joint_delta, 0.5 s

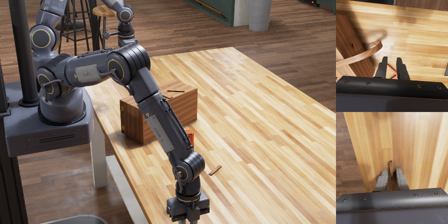R joints 57 53 -6 73 -8 37 -146, 318 -640 773, 0 0 -100, 100 3 0, 20. L joints -15 24 -19 117 -19 40 13, 394 229 972, 1 0 -100, 0 100 0, 20. Torso joints 581. Base. Camera -92 -1621 1673, 30 85 -44, 94 -34 -1

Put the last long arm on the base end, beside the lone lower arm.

R500501500500500500500480 B500500500
